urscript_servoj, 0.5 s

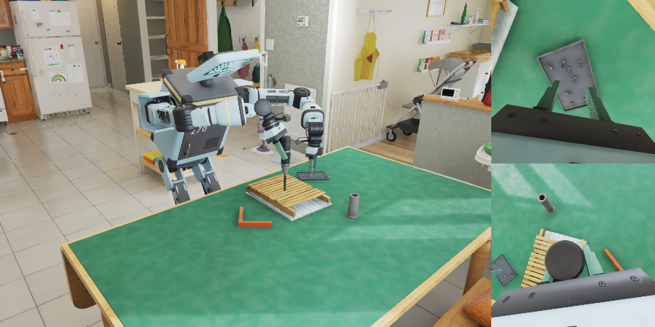R joints 126 10 -85 64 -101 72 -150, 694 -5 266, 46 22 -86, 43 -90 0, 36. L joints 118 62 -106 98 -92 73 -120, 504 375 48, 0 -1 -100, -39 92 -1, 50. Torso joints 384. Base. Camera 1716 -1017 804, -73 57 -37, 62 78 0
servoj([2.1966, 0.1743, -1.4863, 1.1155, -1.7631, 1.2545, -2.6116]) # right
rq_move(170) # right
servoj([2.0576, 1.0764, -1.8473, 1.7167, -1.6130, 1.2784, -2.0944]) # left
rq_move(139) # left
set_torso([0.384])
set_base([0.000, 0.000, 0.0000])

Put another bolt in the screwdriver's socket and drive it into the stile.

servoj([2.1965, 0.1756, -1.4862, 1.1182, -1.7634, 1.2549, -2.6100]) # right
rq_move(194) # right
servoj([2.0222, 1.0675, -1.8555, 1.6989, -1.6360, 1.2457, -2.1037]) # left
set_base([0.000, 0.000, 0.0004])
